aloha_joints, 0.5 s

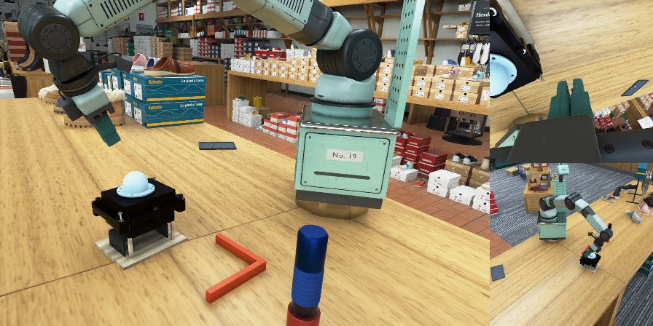R joints -34 60 10 61 -28 85 -1, 473 258 206, -8 -49 -87, 79 -56 25, 6. Camera 81 870 389, 17 -93 -32, -98 -19 4
[-0.595, 1.047, 0.183, 1.067, -0.482, 1.482, -0.016, 0.07]

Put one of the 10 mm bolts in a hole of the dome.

[-0.685, 1.069, 0.271, 1.071, -0.521, 1.481, -0.226, 0.06]
